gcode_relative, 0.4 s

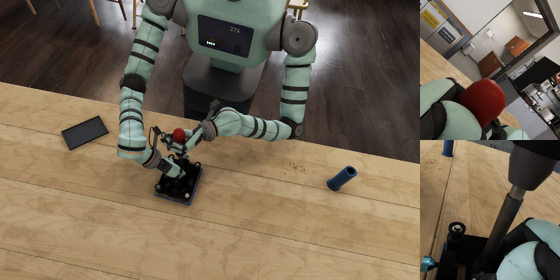R 522 -2 804, -41 17 -90, 39 92 -1, 3, tips 13 29 104, 13 52 105, 5 38 53. L 530 -44 996, 21 -97 9, -97 -20 11, 0, tips 13 -48 96, 16 -30 99, 4 -31 98. Base. Camera 846 158 1554, -53 -12 -84, -32 94 7

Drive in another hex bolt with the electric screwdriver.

T1 G91 G1 X2.9 Y-1.4 Z4.8 A0.0 B0.0 C0.0 S6.2
T1 M100 (thumb) -0.9 -9.4 2.3
T1 M100 (index) -1.2 10.3 2.1
T2 G91 G1 X0.5 Y-0.2 Z9.7
